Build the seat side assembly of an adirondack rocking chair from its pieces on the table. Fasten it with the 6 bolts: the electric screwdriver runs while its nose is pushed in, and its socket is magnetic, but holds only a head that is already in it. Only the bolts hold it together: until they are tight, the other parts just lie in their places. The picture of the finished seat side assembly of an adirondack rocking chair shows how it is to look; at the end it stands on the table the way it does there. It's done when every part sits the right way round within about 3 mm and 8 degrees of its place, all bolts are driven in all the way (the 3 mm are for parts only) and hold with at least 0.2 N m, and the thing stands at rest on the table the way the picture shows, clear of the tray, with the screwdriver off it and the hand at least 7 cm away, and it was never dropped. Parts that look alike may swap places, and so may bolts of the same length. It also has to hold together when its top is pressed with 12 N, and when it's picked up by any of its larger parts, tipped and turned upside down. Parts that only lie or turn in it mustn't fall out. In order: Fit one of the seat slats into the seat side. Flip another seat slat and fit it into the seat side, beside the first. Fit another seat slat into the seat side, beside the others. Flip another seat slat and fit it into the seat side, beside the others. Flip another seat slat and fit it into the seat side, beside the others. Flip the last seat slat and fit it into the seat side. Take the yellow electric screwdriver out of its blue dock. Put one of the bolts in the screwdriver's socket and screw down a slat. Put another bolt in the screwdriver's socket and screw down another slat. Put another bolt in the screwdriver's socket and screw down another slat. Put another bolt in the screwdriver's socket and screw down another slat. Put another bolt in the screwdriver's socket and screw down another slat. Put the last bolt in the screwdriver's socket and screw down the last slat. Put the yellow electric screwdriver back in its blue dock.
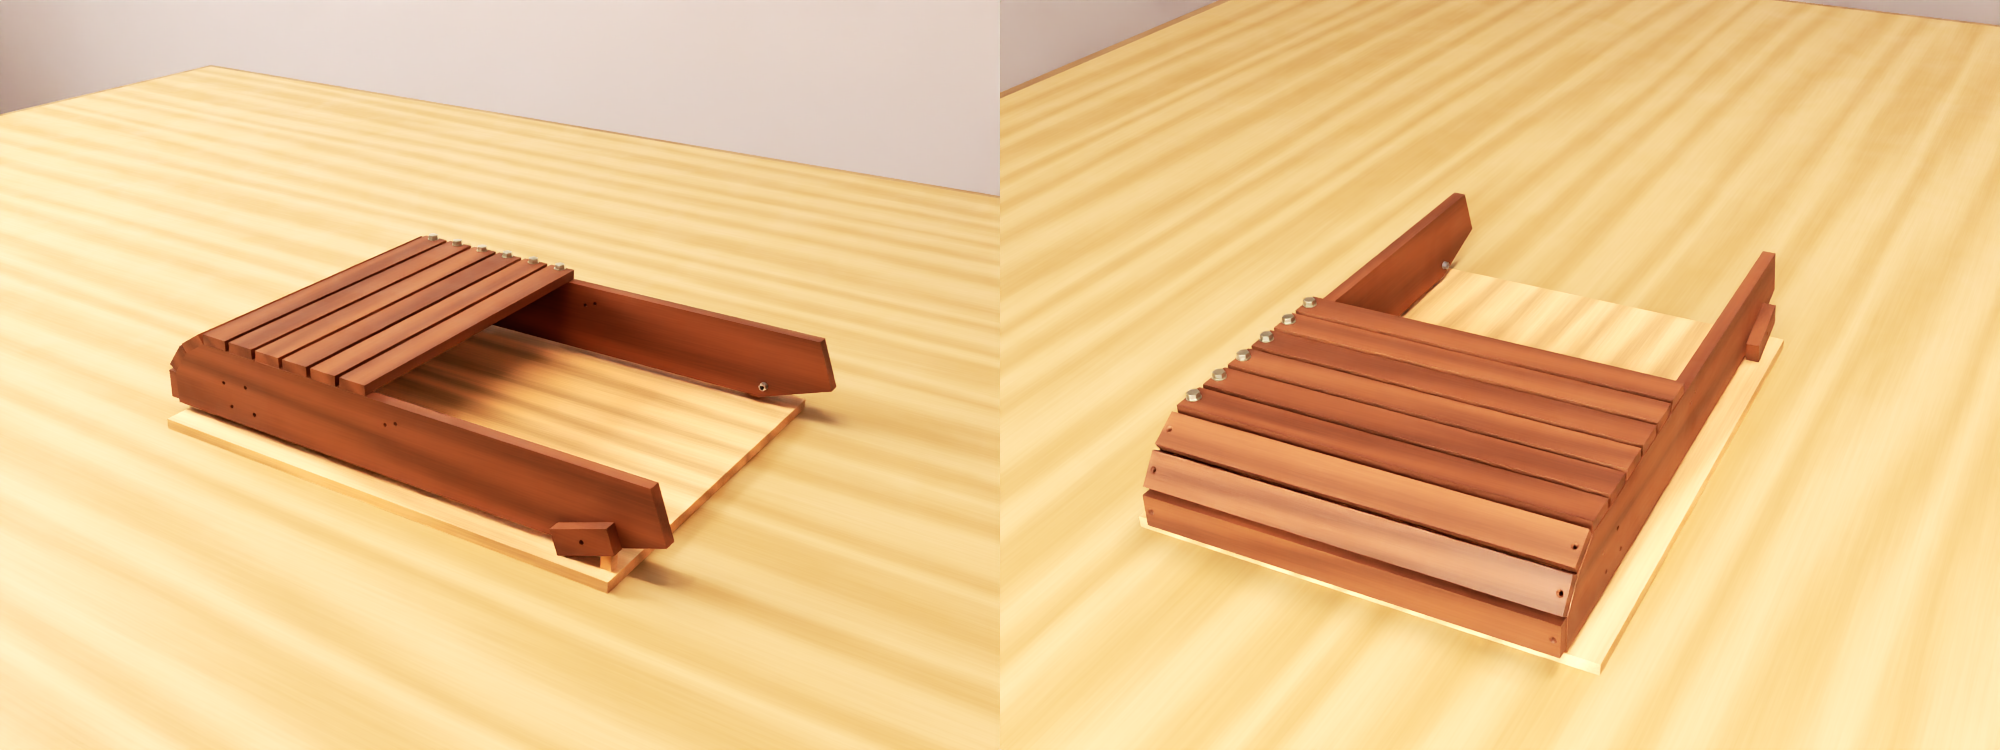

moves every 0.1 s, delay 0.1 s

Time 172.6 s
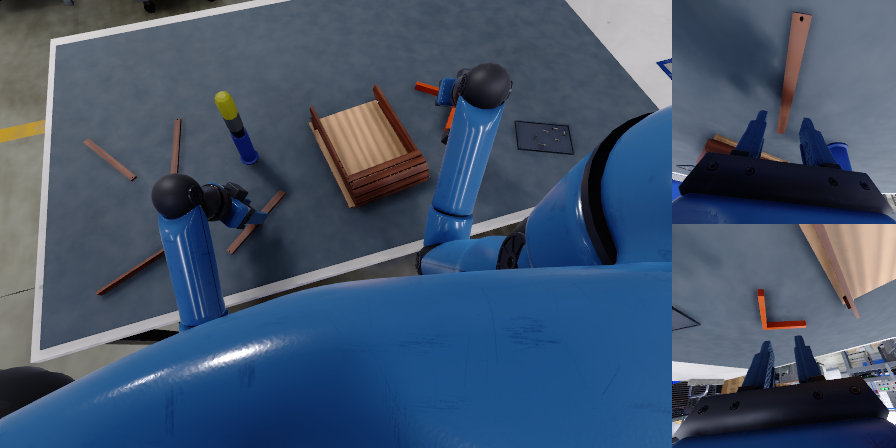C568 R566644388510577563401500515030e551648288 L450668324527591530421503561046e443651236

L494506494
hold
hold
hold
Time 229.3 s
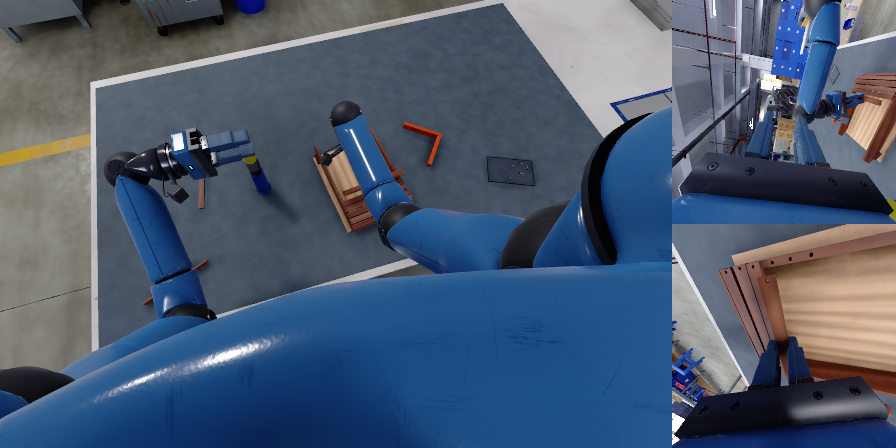C568 R527698361534590473464539585015e535636302 L460623342596500528500600500030e435643256

R495506498497500499500
R494507497497500499500
R496506498
R498505499
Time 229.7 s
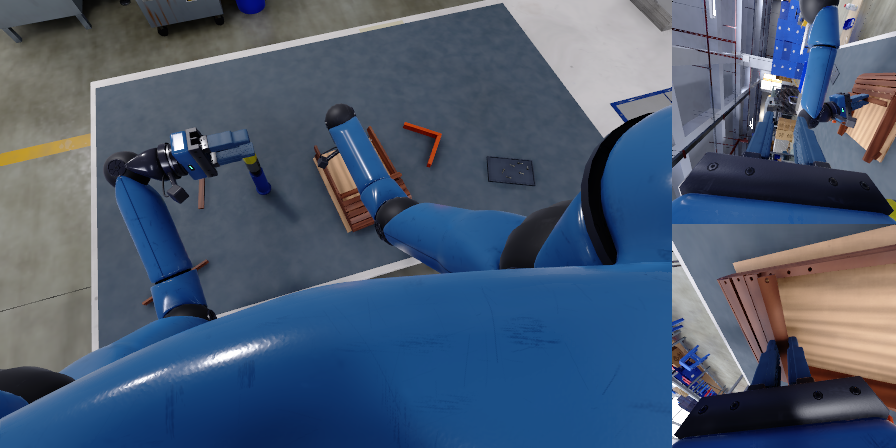C568 R525701360536588469465543583015e533635305 L460623343596500528500600500030e435643256

R499503500500500500500
R500501500
hold
R500500499500500500515
R500500499500500500509
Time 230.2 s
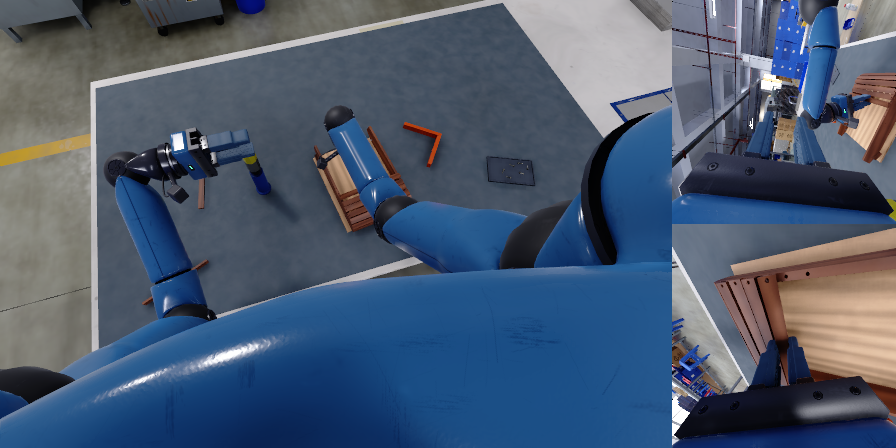C568 R524702360536588469465543583015e533634305 L460623343596500528500600500030e435643256

hold
hold
R500500500
hold
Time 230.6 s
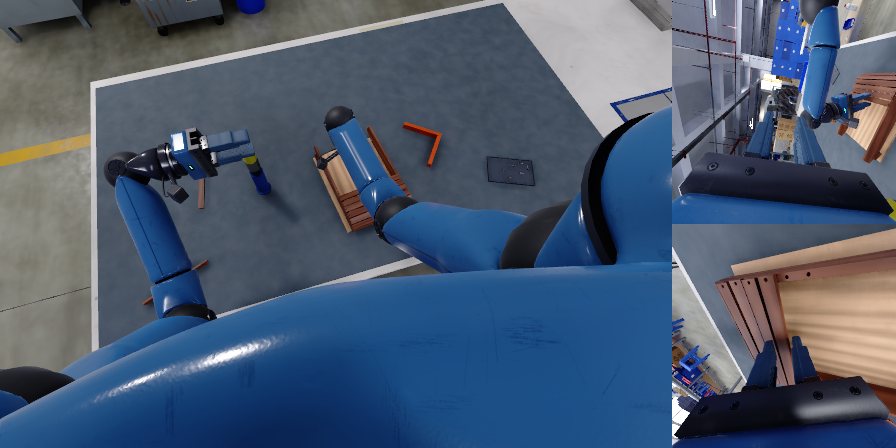C568 R524703360535588469465543583024e533635305 L460623342596500528500600500030e435643256

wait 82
R500498500 L498502501498499500516
R498496501 L495506503495497500500
R497492502501500500500 L490513506488494500500
R498488504503501502500 L484522510481490499500
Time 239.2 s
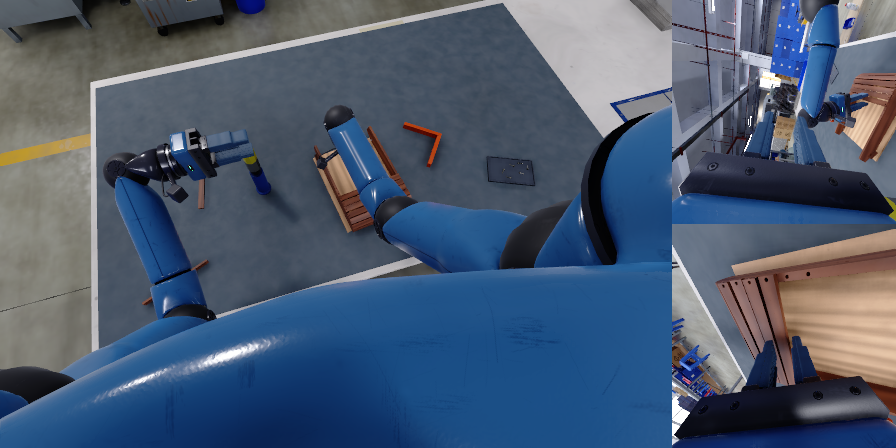C568 R524702360536588469465543583024e533634305 L459624343595501530500600496030e435643255

R500484506506503505500 L479529513475486498500
R501480507511505508500 L476534515471483498500
R504478506515506510500 L474537516470481497500
R507476505517507512500 L473538517470479496500
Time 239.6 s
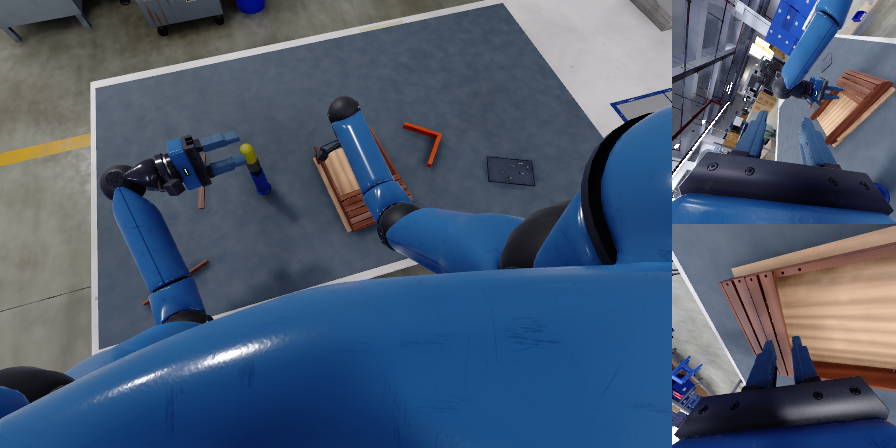C568 R524695363528593477466532588024e536637301 L450637349588513546507592461046e435644252

R508474503518507513500 L472539517471478496500
R509473500519507513500 L472539517472476496500
R509473497519506512500 L471539516472475495500
R509474495517506510500 L471539515473474494500
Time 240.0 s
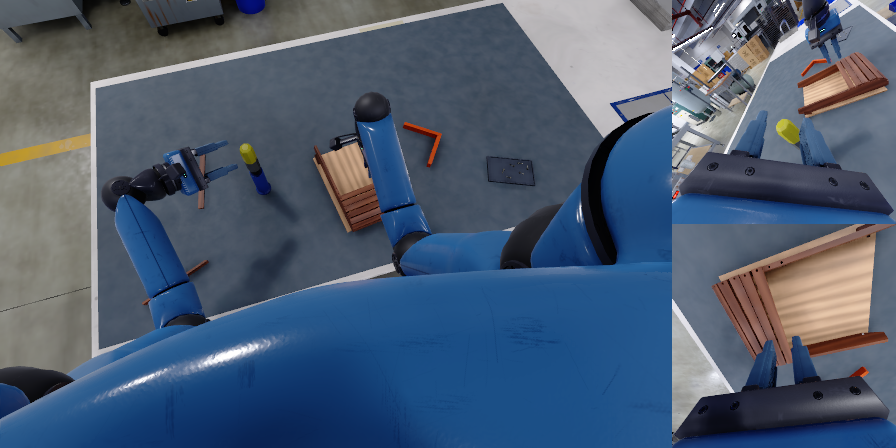C568 R527683364508600502472500596024e543643288 L437654357571532563532565431046e435644251

R507479495513505508500 L471539515474473494500
R504485496509503505500 L470539515475472494500
R502492498505501503500 L470538515476471495500
L470538514476470496500
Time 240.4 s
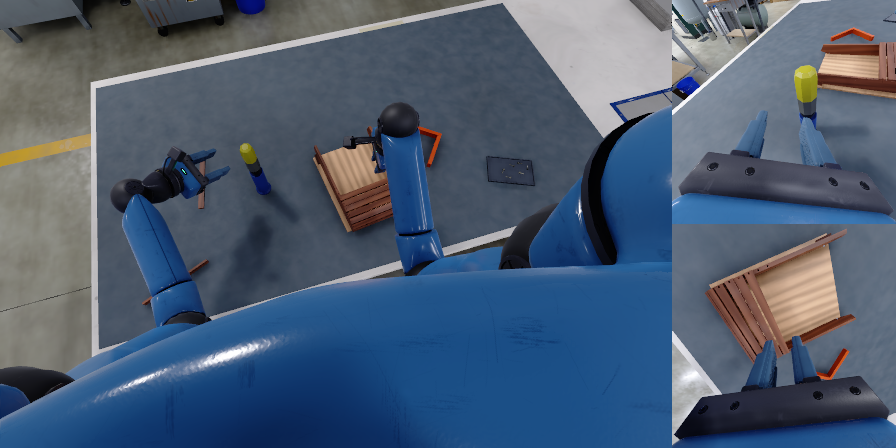C568 R530674362496597523480477595024e547646276 L424672363548553570566531431046e435644253

L470538513477470496500
R500500500 L471537512479471496500
L471537512480471498500
L471537512481471499500
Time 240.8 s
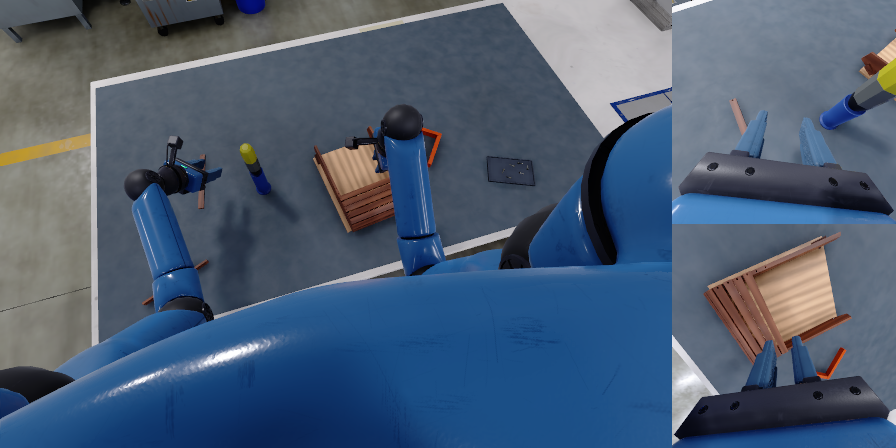C568 R530673362495597524481475595024e547646275 L411689369522574563592506461046e433642260

L473534511484473500500
L476530509486476501500
L482524507489481501500
L488515505493487501500
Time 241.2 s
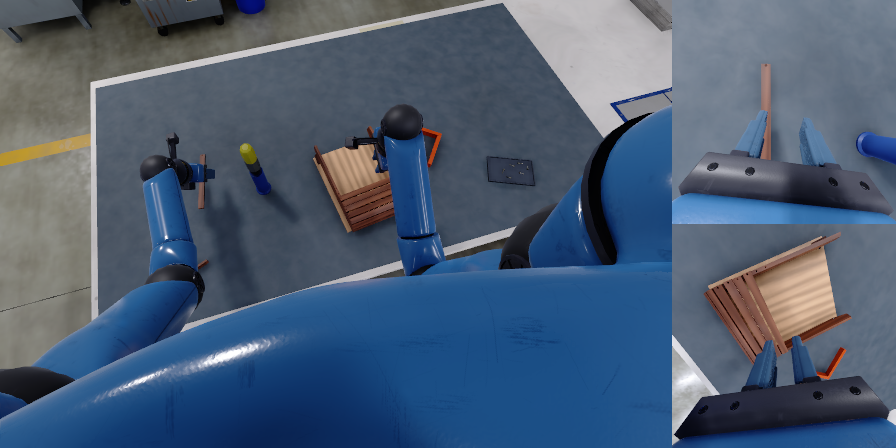C568 R530673362495597524481475595024e547646275 L399705373501588547600499500046e429635274

L494507503496494501500
L498502501499498501500
hold
L500499500500500500500
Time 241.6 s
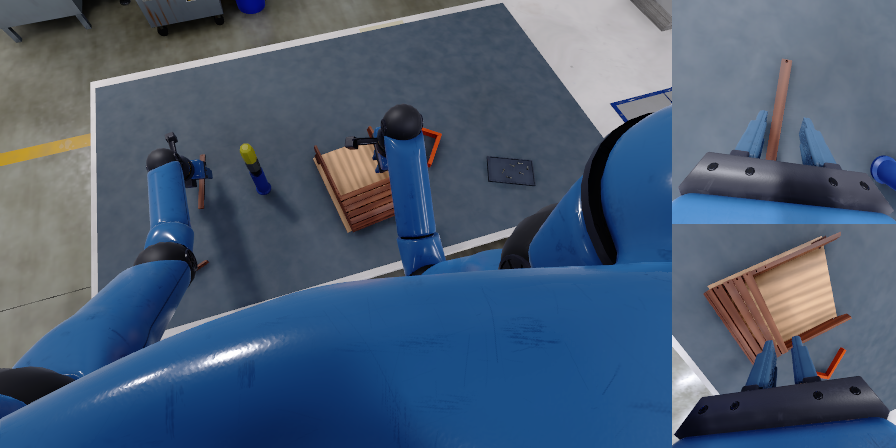C568 R530673362495597524481475595024e547646275 L395710375494591541599500513046e427630281

hold
L500500500
hold
hold
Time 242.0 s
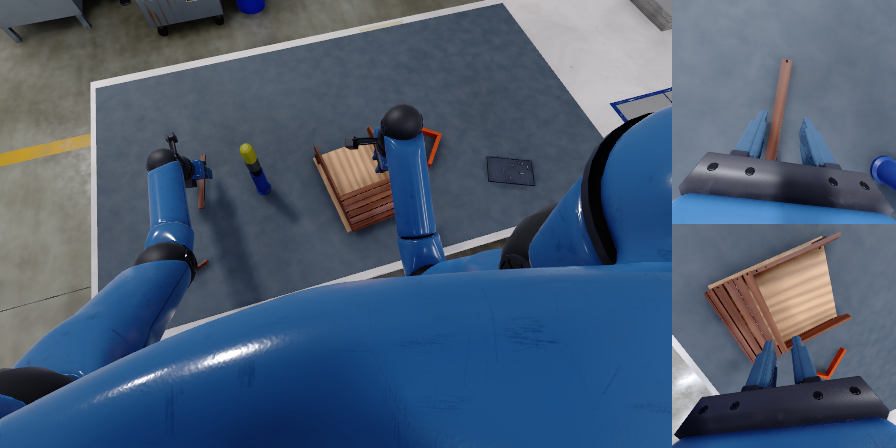C568 R530673362495597524481475595024e547646275 L395710375494591541599500513046e427630281

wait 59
L500499500500500500486
L499501498
L499503496
L498505492
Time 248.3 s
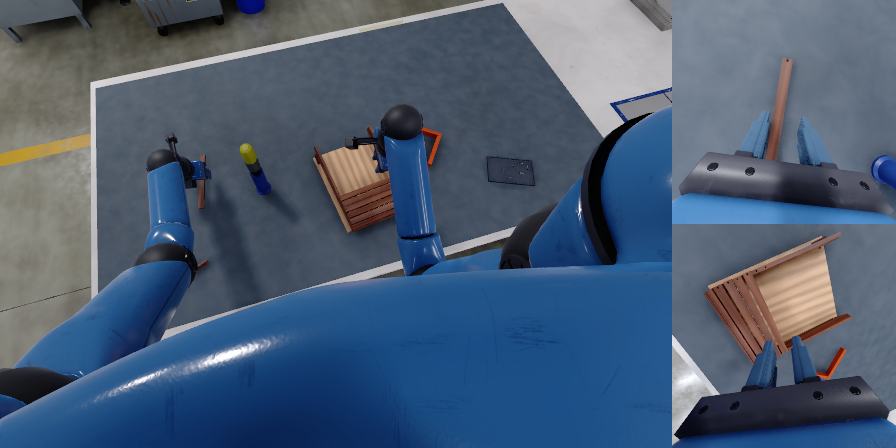C568 R530673362495597524481475595024e547646275 L395710374494591541599500513034e427630281

L497507489
L497509490
L497508494
L499507496
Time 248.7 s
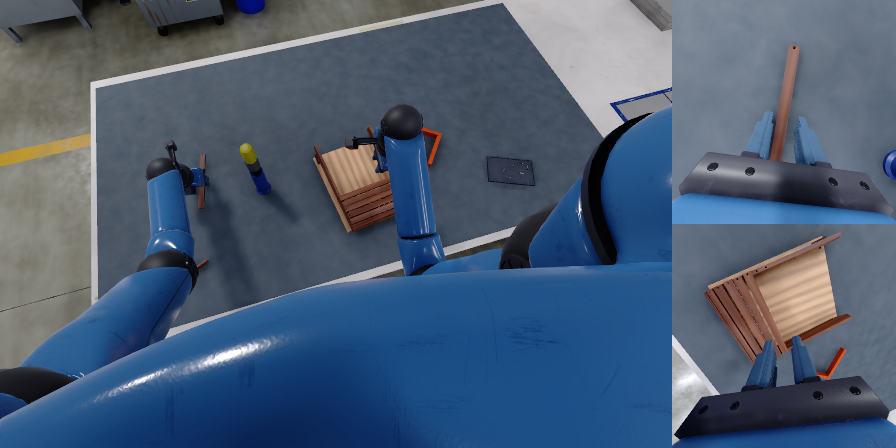C568 R530673362495597524481475595024e547646275 L394713370494591541599500513032e427632278

L500505498
L500503499
hold
hold
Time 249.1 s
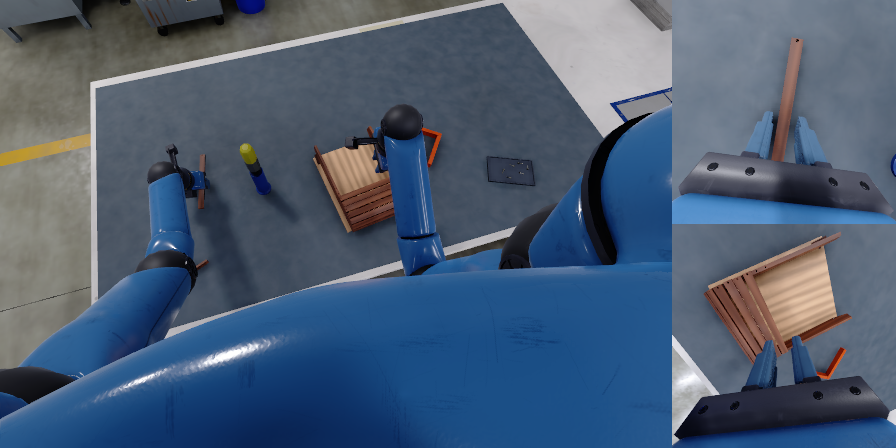C568 R530673362495597524481475595024e547646275 L393715370494591541599500513032e426632278

L500500500500500500476
L500500500
hold
hold
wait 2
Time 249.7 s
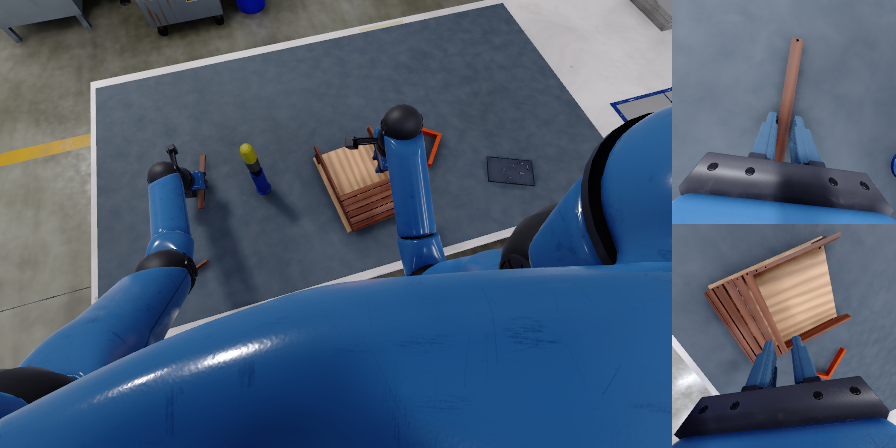C568 R530673362495597524481475595024e547646275 L393715370494591541599500513017e426632278

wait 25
R500500500500500500522 L500499500
R497499499499500502500 L500497500
R493498497497499506500 L501494500
R486496494494497511500 L504487499502502498500
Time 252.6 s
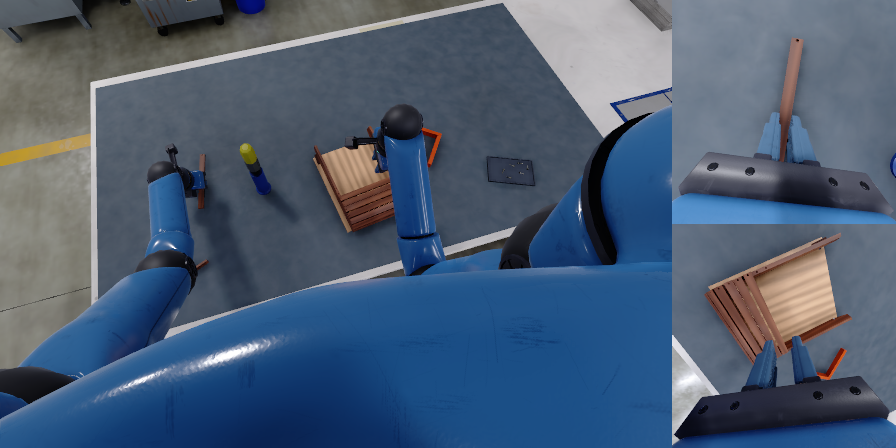C568 R529673362494597524481476595024e547646275 L393715370494591541599500513015e426632278

R479493491491495517500 L508480498504504497500
R473491488489494522500 L513471497507506496500
R469490485487494525500 L518464495509509494500
R467488485485495527500 L522460493511512493500
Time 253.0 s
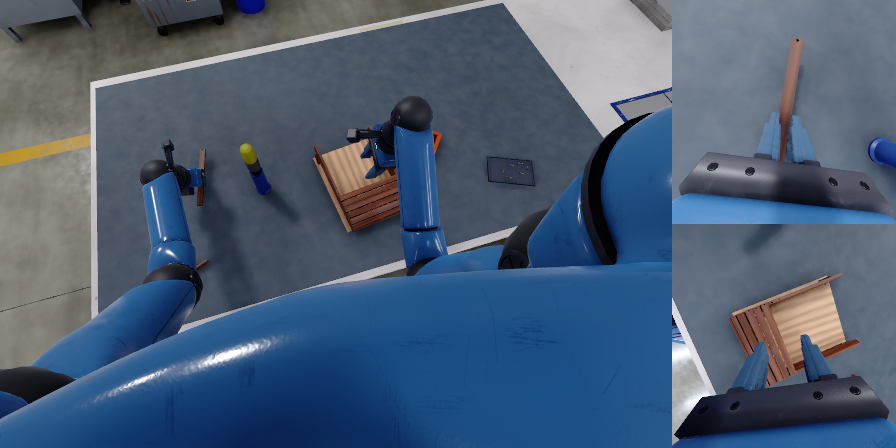C568 R520671358469595510480483596046e548646278 L397706369500589546600496507015e429636271

R467487486485496528500 L524459493513514492500
R468487486485497529500 L525459492514515492500
R468486487484497529500 L526458492514516491500
R469485487484498529500 L528458491515518491500
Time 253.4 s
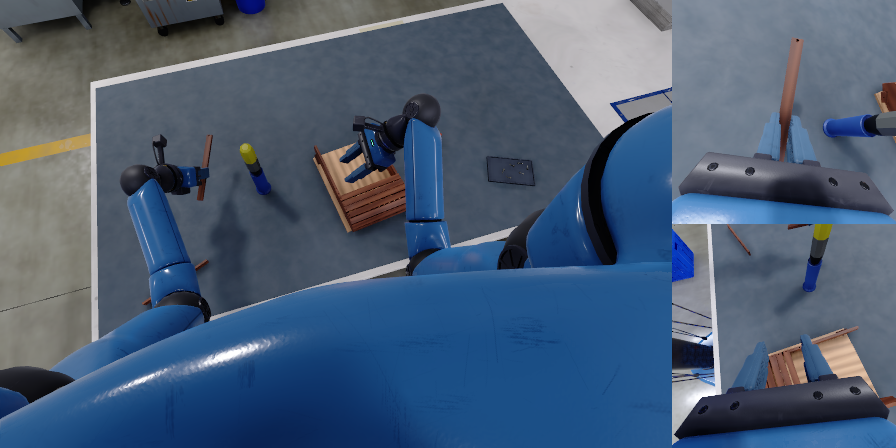C568 R506666352433574488478496597046e549645282 L407688366520578560598486486015e432642259

R469484487484500528500 L530459490516520490500
R470484488484501528500 L531461489517521489500
R471485489485501528500 L532463487517522488500
R473487490487501523500 L534468485517523487500
